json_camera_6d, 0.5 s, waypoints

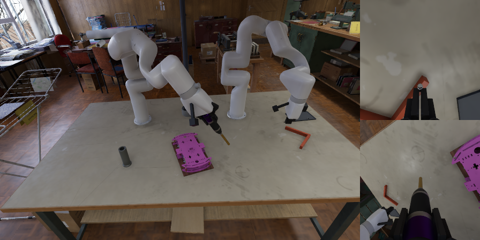R 122 -7 774, 58 64 51, -77 22 60, 31. L 625 0 1070, 10 71 69, 17 -70 70, 2. Camera 724, -8 -83 -55
{"right": {"position": [0.122, -0.007, 0.774], "rotation": [-0.269, 0.738, -0.618, -0.773, 0.218, 0.596], "gripper": 0.031}, "left": {"position": [0.625, 0.000, 1.070], "rotation": [-0.980, -0.046, 0.192, 0.169, -0.699, 0.695], "gripper": 0.002}}

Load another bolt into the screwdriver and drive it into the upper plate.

{"right": {"position": [0.122, -0.008, 0.774], "rotation": [-0.269, 0.739, -0.618, -0.771, 0.219, 0.598], "gripper": 0.000}, "left": {"position": [0.455, 0.060, 0.975], "rotation": [-0.983, -0.136, -0.125, -0.002, -0.668, 0.744], "gripper": 0.000}}
